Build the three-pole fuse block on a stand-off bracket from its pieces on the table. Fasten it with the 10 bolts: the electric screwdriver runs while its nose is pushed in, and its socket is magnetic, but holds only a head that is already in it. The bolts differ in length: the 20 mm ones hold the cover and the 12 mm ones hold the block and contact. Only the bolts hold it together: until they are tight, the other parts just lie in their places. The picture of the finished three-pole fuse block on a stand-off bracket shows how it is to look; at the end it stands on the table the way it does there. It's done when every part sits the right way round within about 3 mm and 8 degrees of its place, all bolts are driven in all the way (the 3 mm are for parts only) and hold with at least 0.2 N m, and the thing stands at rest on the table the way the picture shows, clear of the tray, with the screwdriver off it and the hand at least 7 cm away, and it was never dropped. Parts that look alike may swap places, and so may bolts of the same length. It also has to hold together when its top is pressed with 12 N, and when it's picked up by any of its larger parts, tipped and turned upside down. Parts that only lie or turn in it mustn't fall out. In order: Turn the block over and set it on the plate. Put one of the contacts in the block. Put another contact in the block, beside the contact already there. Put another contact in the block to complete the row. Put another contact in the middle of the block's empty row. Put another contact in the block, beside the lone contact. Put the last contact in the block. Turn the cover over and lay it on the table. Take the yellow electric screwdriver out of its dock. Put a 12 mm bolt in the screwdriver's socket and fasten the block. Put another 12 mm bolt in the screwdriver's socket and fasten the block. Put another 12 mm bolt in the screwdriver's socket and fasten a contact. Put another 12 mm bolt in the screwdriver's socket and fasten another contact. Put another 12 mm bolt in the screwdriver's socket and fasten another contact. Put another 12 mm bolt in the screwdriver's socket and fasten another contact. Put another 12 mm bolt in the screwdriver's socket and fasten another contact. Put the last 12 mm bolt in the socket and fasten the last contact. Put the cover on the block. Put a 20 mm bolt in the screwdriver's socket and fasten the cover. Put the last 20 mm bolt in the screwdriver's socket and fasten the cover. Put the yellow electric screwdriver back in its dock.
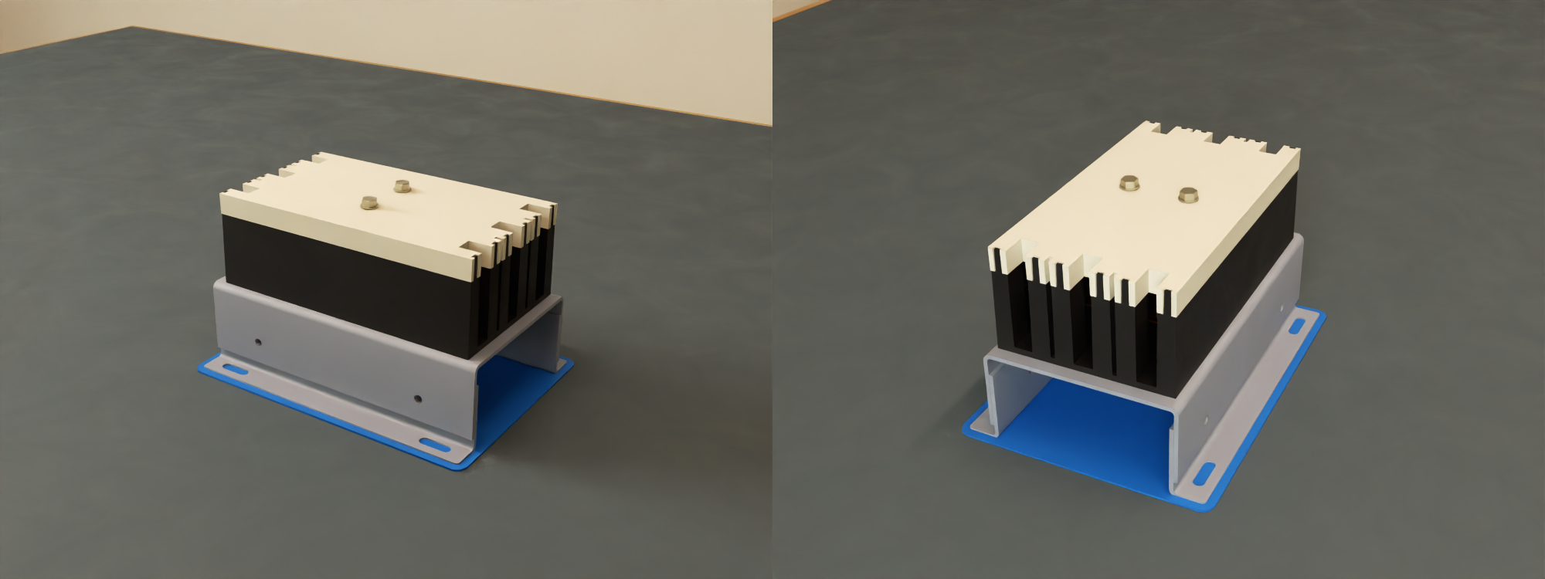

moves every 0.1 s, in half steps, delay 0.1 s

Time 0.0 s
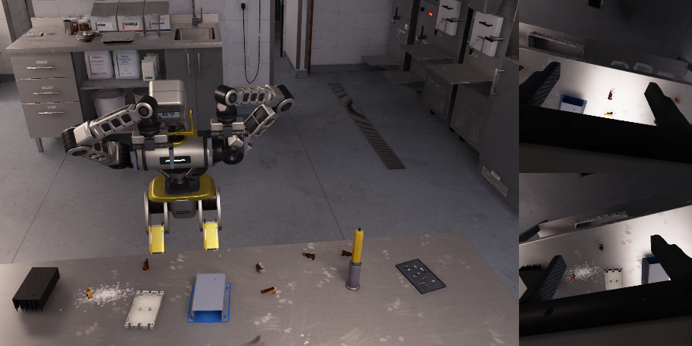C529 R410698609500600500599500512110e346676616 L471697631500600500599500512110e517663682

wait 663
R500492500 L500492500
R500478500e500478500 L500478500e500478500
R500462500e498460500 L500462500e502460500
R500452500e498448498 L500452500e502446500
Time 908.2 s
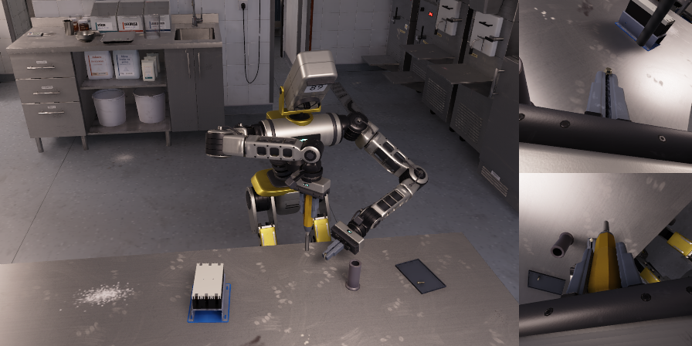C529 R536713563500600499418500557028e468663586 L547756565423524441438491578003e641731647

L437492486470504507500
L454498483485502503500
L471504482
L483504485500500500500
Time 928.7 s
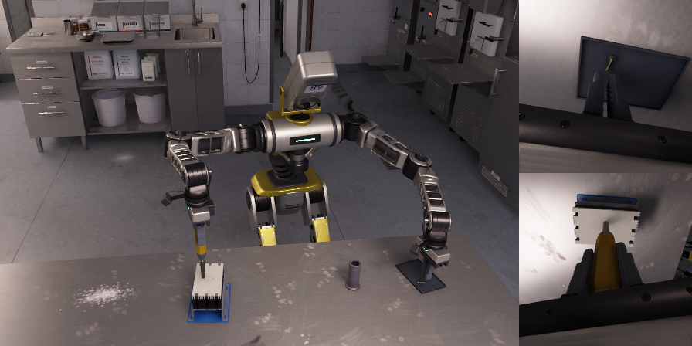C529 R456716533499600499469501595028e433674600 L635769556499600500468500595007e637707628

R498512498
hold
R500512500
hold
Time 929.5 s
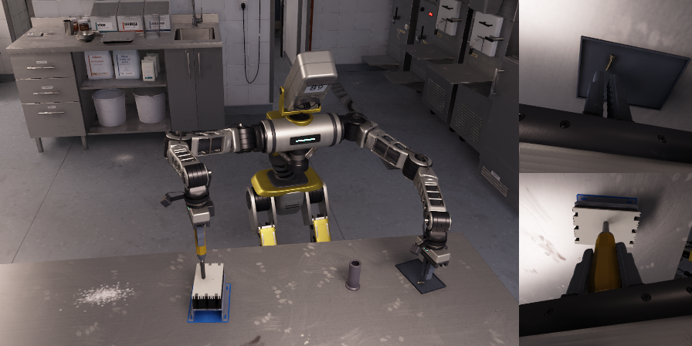C529 R456717533500600499469500595028e433674600 L635769556499600500468500595007e637707628

R500512498
R500514498
hold
hold
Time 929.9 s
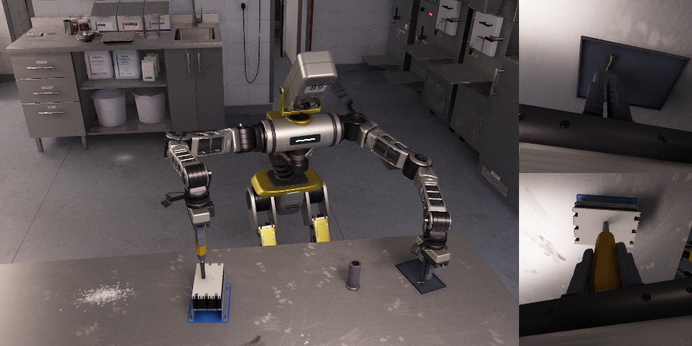C529 R456717533499600500469500595028e433674600 L635769556499600500468500595007e637707628

hold
R498512500
R498514500
hold
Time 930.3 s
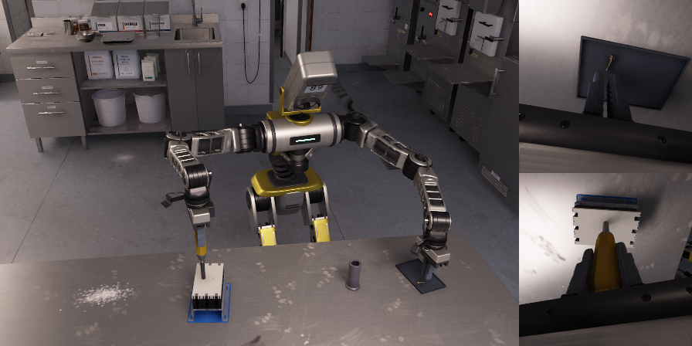C529 R456717533500600499469500595028e433674600 L635769556499600500468500595007e637707628

hold
hold
hold
hold
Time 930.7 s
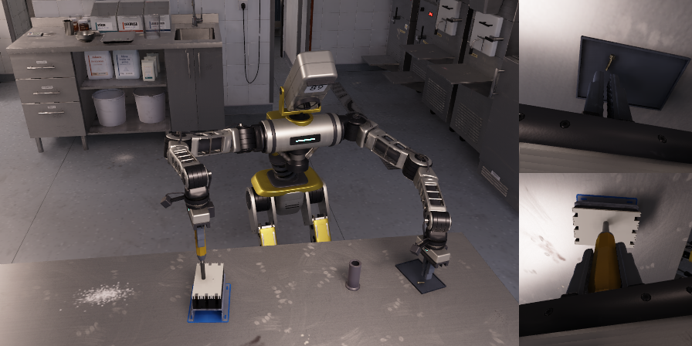C529 R456717533500600499469500595028e433674600 L635769556499600500468500595007e637707628

hold
R498514500
hold
hold
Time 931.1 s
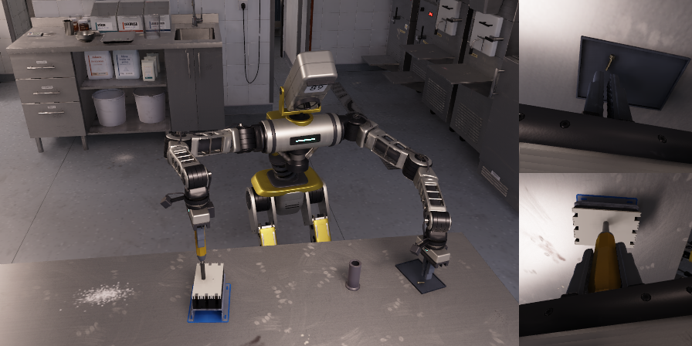C529 R456718533500600499469501595028e433674600 L635769556499600500468500595007e637706628

hold
hold
hold
hold
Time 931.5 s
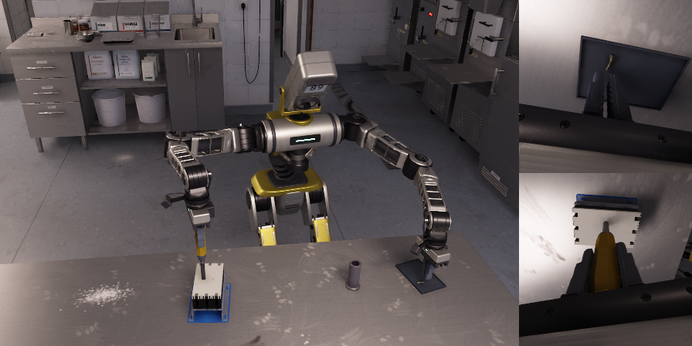C529 R456718533500600499469501595028e433674600 L635769556499600500468500595007e637707628

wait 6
R498506498
R498498498
R500498500
R500502500
hold
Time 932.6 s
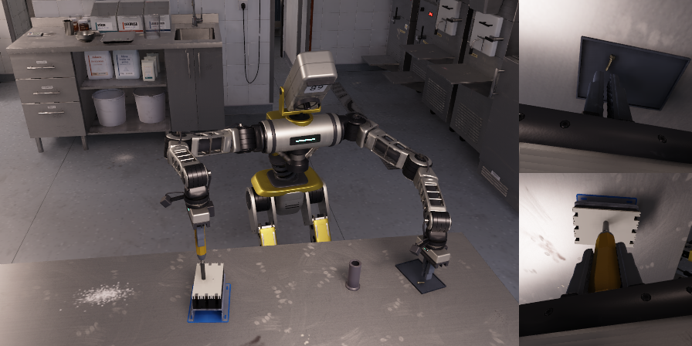C529 R456717533500600500469500595028e433674600 L634769556499600500468500595007e637707628

hold
hold
R500506500
R500510500
R498512500
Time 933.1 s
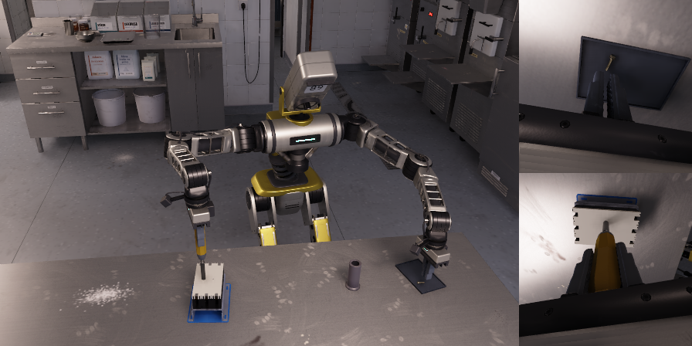C529 R456717533500600499469500595028e433674600 L635769556499600500468500595007e637706628

hold
R498510498
R498512498
R500514500
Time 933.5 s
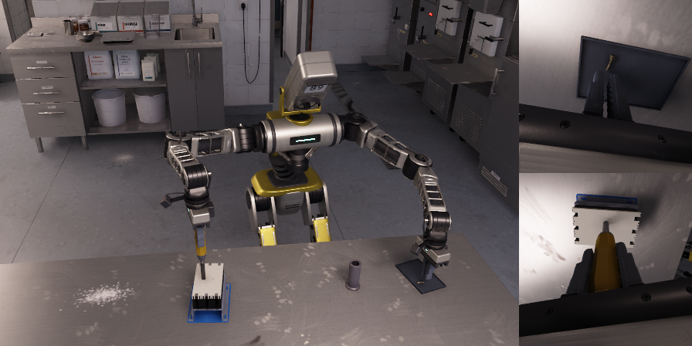C529 R456717533500600500469500595028e433674600 L635769556499600500468500595007e637706628

hold
hold
R498514498
hold
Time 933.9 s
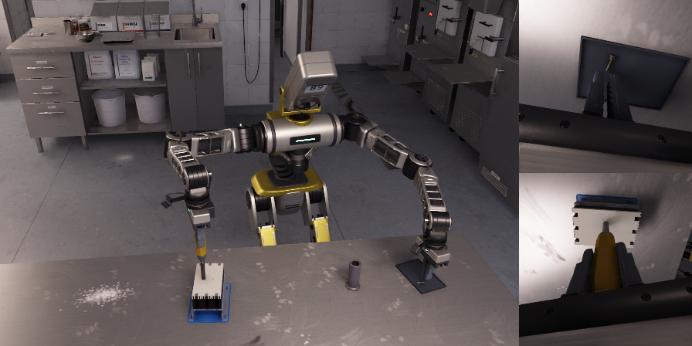C529 R456718533500600499469500595028e433674600 L635769556499600500468500595007e637707628

hold
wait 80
R498496500 L494510497500510498500
R500470500 L488522498500524498500
R523456506 L488528500500526498500
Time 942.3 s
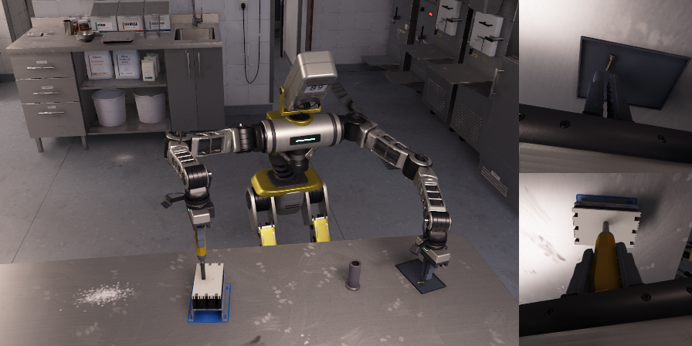C529 R456716533500600500469500595028e433674600 L634770555500600500473500596007e636707627

R560452519 L494524501500518500500
R587468526 L498520502
R597488526 L498514500500502500500
R600498529 L498506500
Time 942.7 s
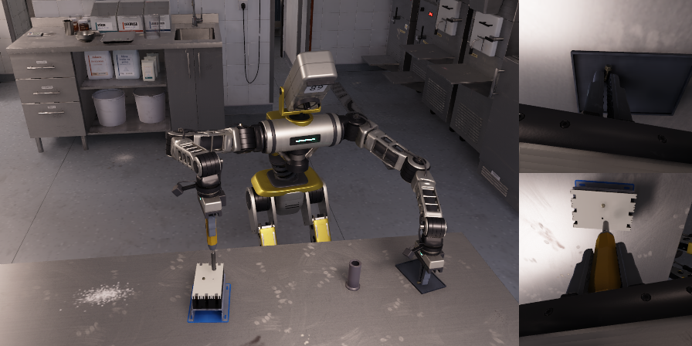C529 R469709537499600499469500595028e437670598 L633775556500600500483500599007e635709627

R600498533 L498502500500500500493
R597496534e531480485
R597498534
R597498534
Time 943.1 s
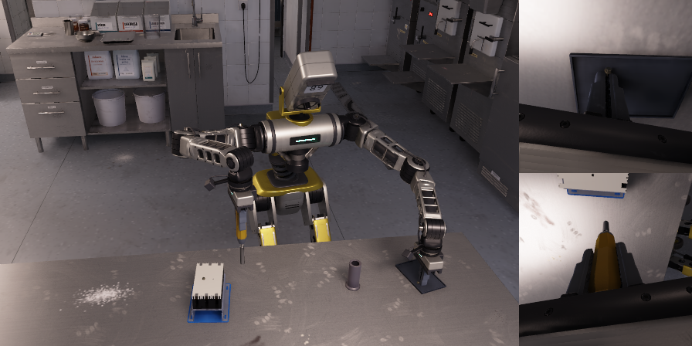C529 R490709543499600499469500595028e443667595 L632776555500600500484500599003e635709627

R596500532
R596498530
R596498530
R599498528
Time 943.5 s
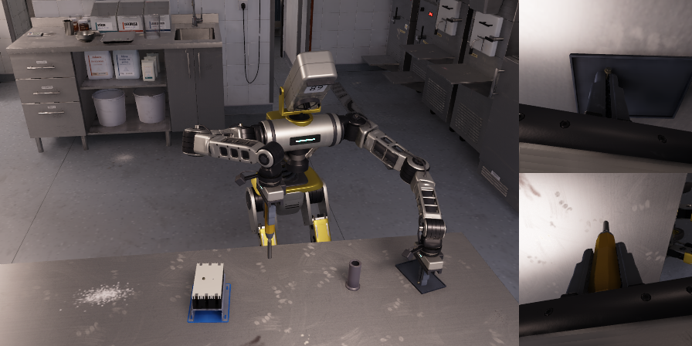C529 R511709550499600500469500595028e454664590 L632776555500600500483500599003e635709627

R599496526
R599496526e576480487
R598496530
R598494530
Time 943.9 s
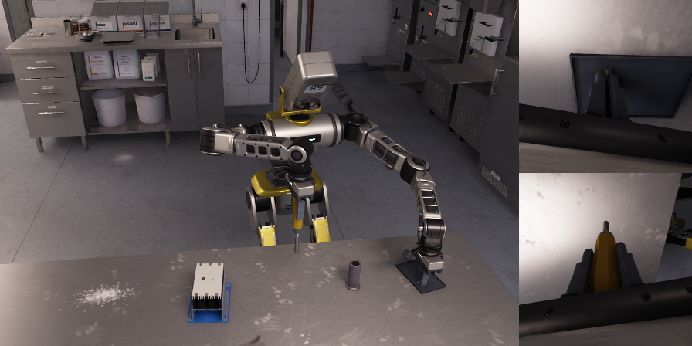C529 R533708556499600500469500595028e470660587 L632776555500600500484500599003e635709627

R600494531
R594496530
R584498528
R571498523
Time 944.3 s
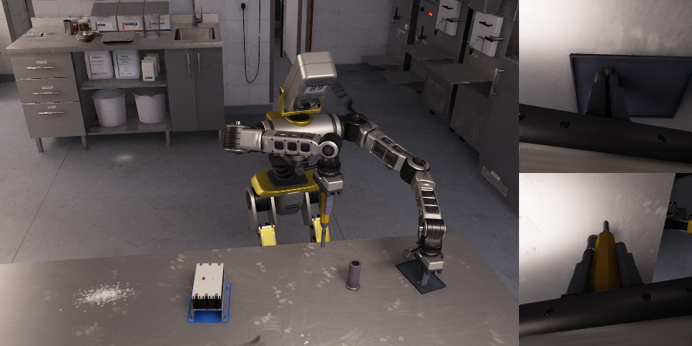C529 R551708562499600500469500595028e484659586 L632776555500600500484500599003e635709627

R558498519
R542498514
R529500509
R517500505
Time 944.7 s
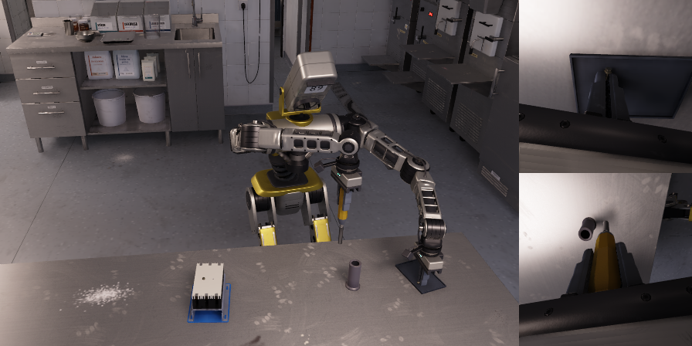C529 R565708566500600500469500595028e497659588 L632776555500600500484500599003e635709627

R511498504
R506496501
hold
R500498500
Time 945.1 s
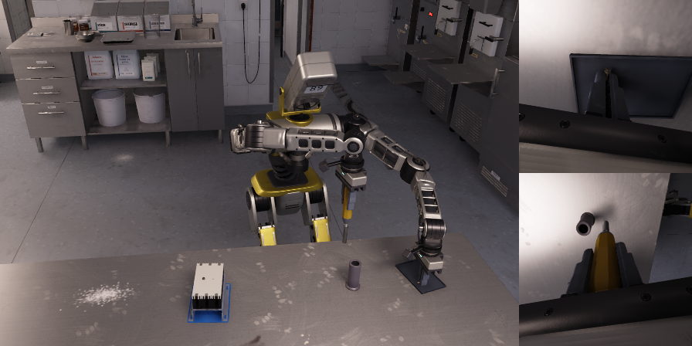C529 R567708567500600500469500595028e498659588 L632776555500600500484500599003e635709627

hold
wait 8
R500502500 L500498500498500500500
R500512500 L493478503495498503500
R500524500 L479458506492496511500
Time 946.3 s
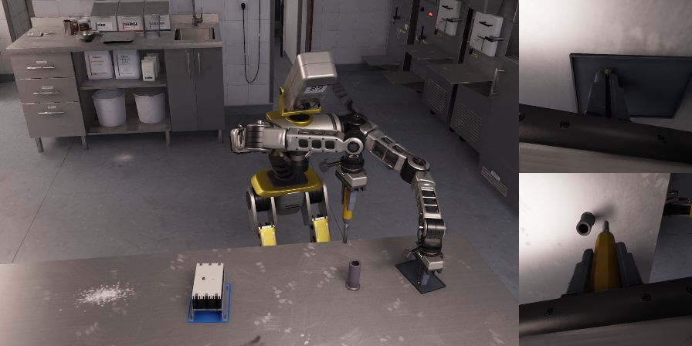C529 R567708567500600500469500595028e498660588 L632775556500600499483501599003e636709627

R500522502 L445460512480488531500
R500514502 L411472520471482549500
R500504500 L394478525465478559500
L390476524464478563500
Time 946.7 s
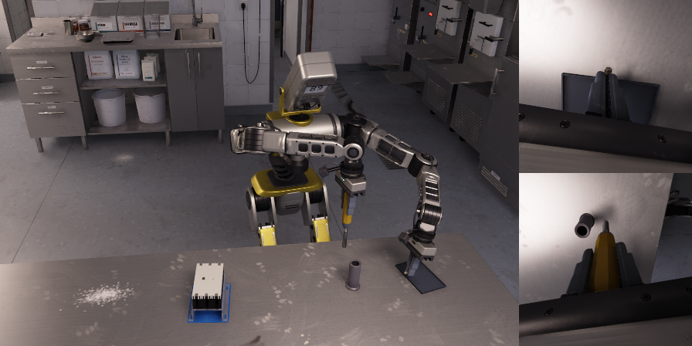C529 R567713567500600500469500595028e498661587 L615767559471593478469513594003e648712642

L390474524467480567500
L392472523469482570500
L392472523471484570500
L394472525473486570500
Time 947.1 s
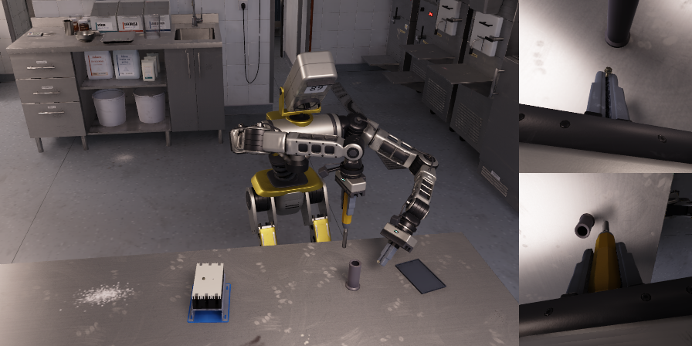C529 R567712567500600500469500595028e498661587 L592761565437562453450513586003e653722658

L402474527476488567500
L412476524477490561500
L424482513481494547500
L437490501488496534500
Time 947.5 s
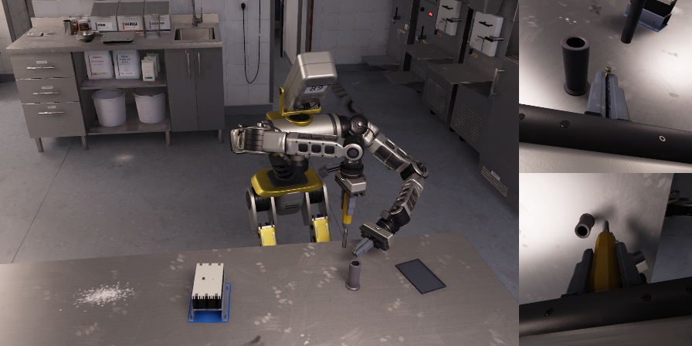C529 R567712567500600500469500595028e498661587 L573756569422523442441503580003e646738667

L453498489494498519500
L468504486
L480502486
L488502490
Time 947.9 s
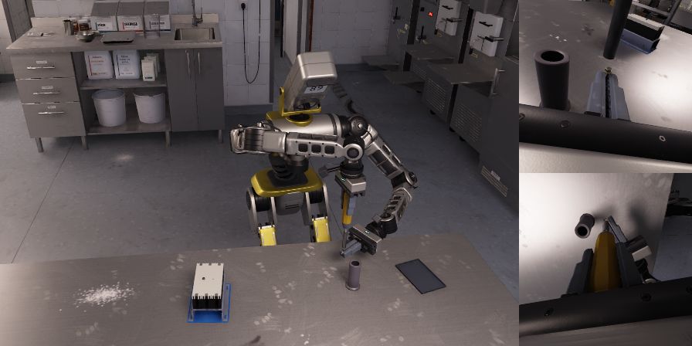C529 R567712567500600500469500595028e498661587 L566756567421514441440500580003e640744665

hold
hold
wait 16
R498500500
R492508499
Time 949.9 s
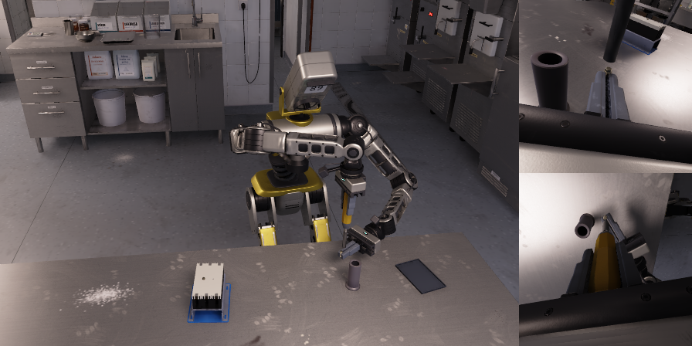C529 R567712567500600500469500595028e498661587 L565756566421515441440500580003e640744664

R486516497
R488514498
R496510499
R500506500 L500498500
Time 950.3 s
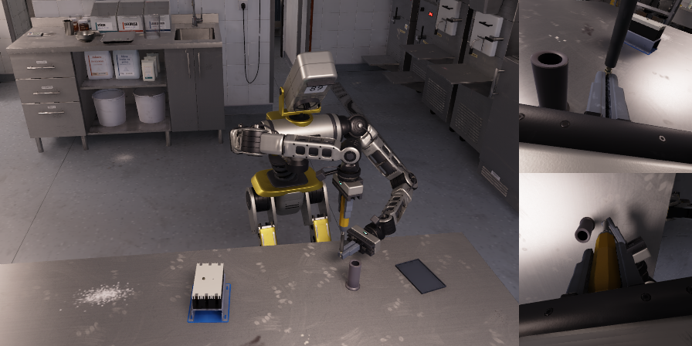C529 R565715566500600500469500595028e495662586 L565756566421515441440500580003e640744664

R500506500500498500500
R500502500500492500500
R500502500500482500500
R500502500500472500500
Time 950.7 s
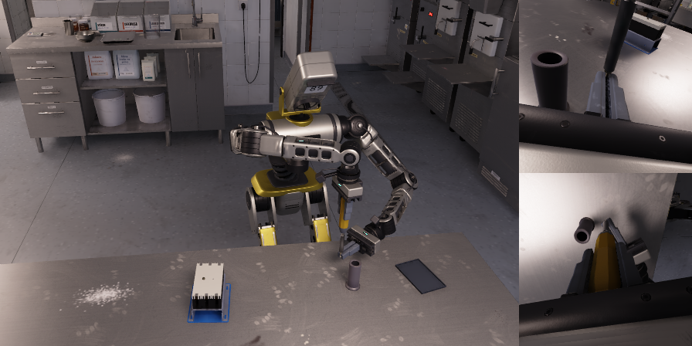C529 R565716566500600500465500594028e495663586 L565756566421515441440500580003e640743664

R498502500500466500500
R498502500500462502500
R500502498500460502500
R500500498500460502500
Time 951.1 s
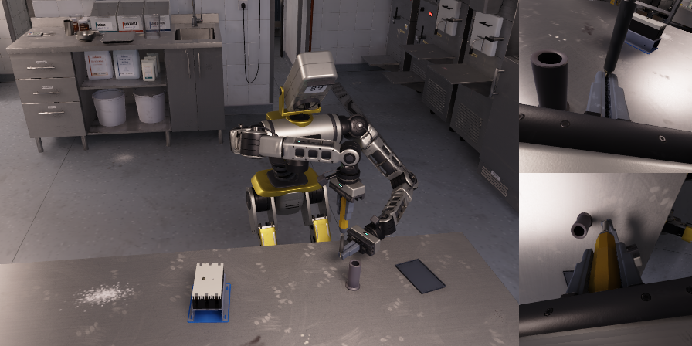C529 R565717566500600500442500582028e495664585 L565756566421515441440500580002e640743664

R500500500500462500500
R500502500500462500500
R500502500500460500500
R500502500500460502500
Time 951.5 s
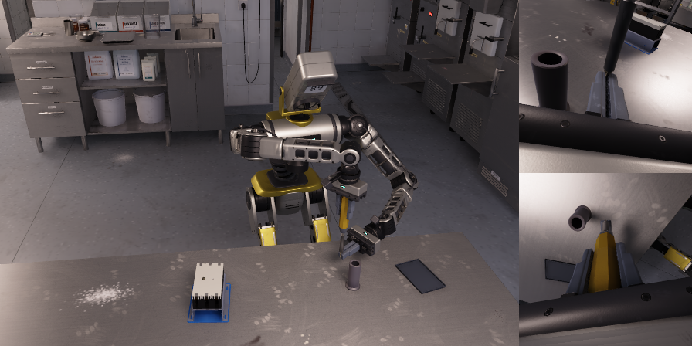C529 R565716566500600500421500562028e495666585 L565756566421515441440500580002e640743664

R500502500500462502500
R500502500500462500500
R500502500500462500500
R502502500500460500500
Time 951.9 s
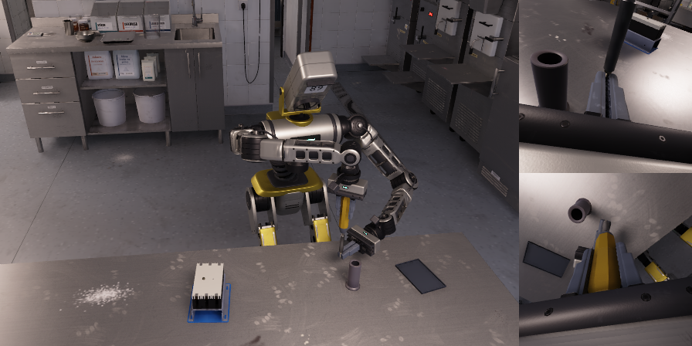C529 R565717566500600499407501536028e495667584 L565756566421515441440500580002e640743664

R502502500500466502500
R500502500500494502500
R498502500500524500500
R498502502500538500500
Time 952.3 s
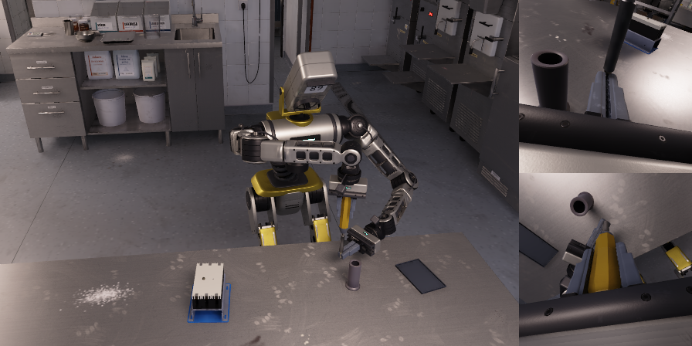C529 R565717566500600499402500521028e496667584 L565756566421515441440500580002e640743664

R498502502500540500500
R500502502500540500500
R498502500500538500500
R500502500500526502500
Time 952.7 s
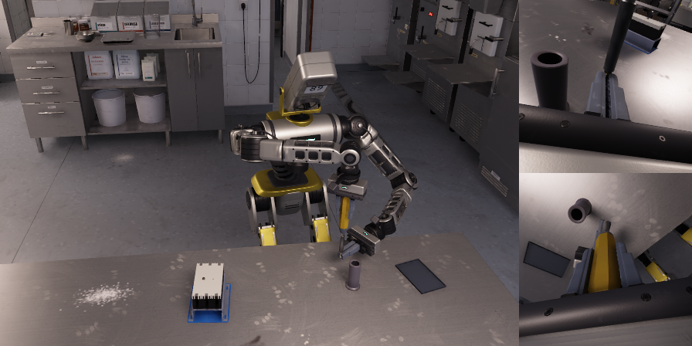C529 R565717566500600499412501547028e495666584 L565756566421515441440500580003e640743664

hold
hold
hold
hold
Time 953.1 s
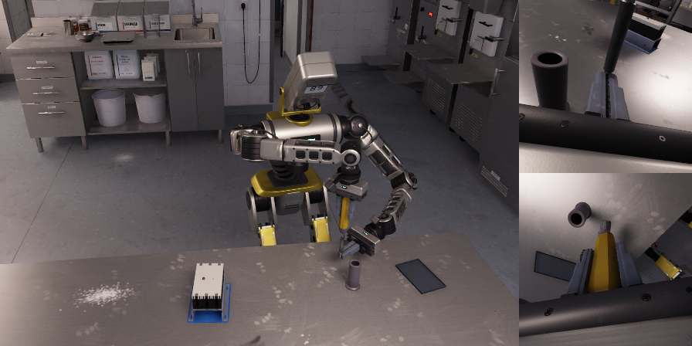C529 R565717566500600499417500556028e495666585 L565756566421515441440500580002e640743664

hold
hold
hold
hold
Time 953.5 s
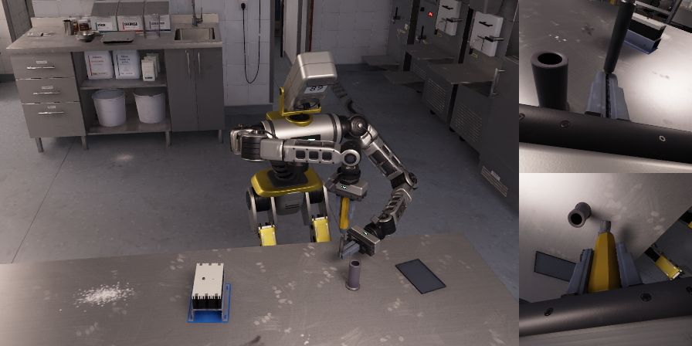C529 R565717566500600499417500556028e495666585 L565756566421515441440500580002e640743664

hold
hold
R500502500500504500500
R500500502500512500500
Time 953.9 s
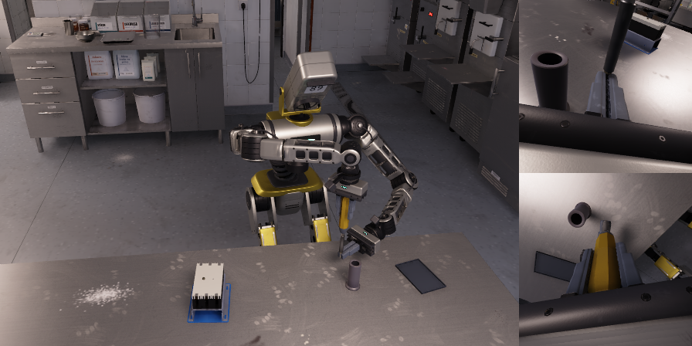C529 R565717566500600499417500556028e495666585 L565756566421515441440500580002e640743664

R500500502500522500500
R500500502500530500500
R498500502500536500500
R498500502500540500500
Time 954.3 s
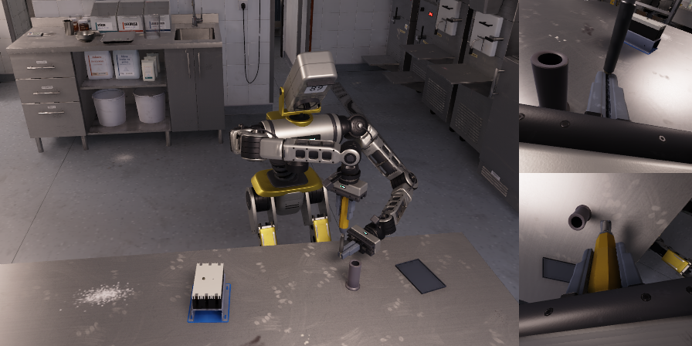C529 R565717566500600499428500570028e495665585 L565756566421515441440500580002e640743664

R498500502502540500500
R500500500502540500500
R500500502500540502500
R500500502500538502500e503488505
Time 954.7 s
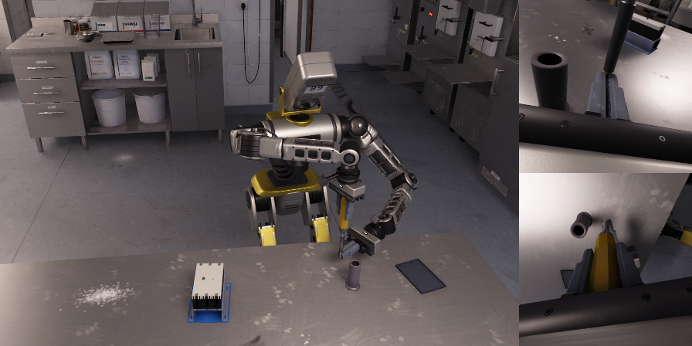C529 R565717566500600500452500588028e495664585 L565756566421515441440500580003e640743664

R500500502500538500500
R500500502500540500500
R500500502502540500500
R500500500502538500500
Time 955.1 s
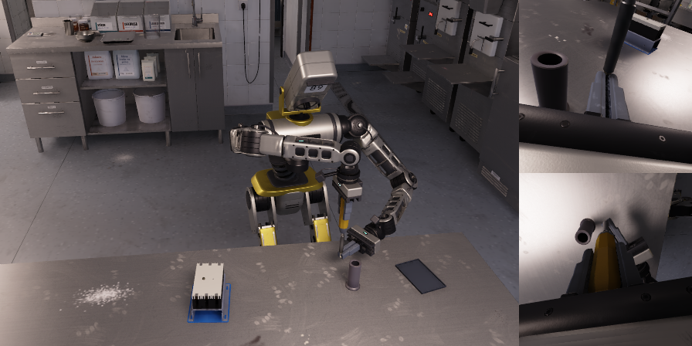C529 R565717566500600499480501598028e495662586 L565756566421515441440500580003e640743664

R500498500502538500500
R500498502500538500500e502484509
R500496502500526500500e507466520
R500496502500496500500
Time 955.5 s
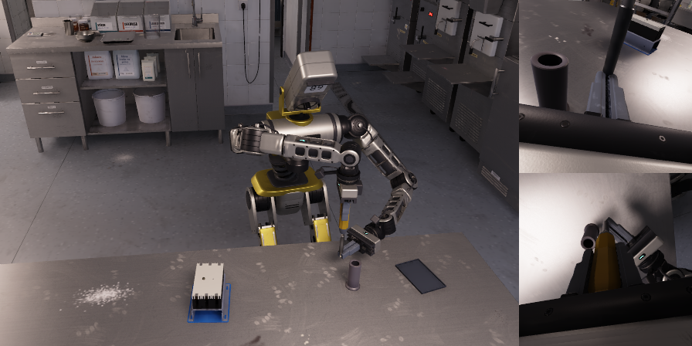C529 R565717566500600500507500600028e496659588 L565756566421514441440500580002e640744664

R500496500500472500500
R500498498500462500500
R500498498500460500500
R500498500500460500500
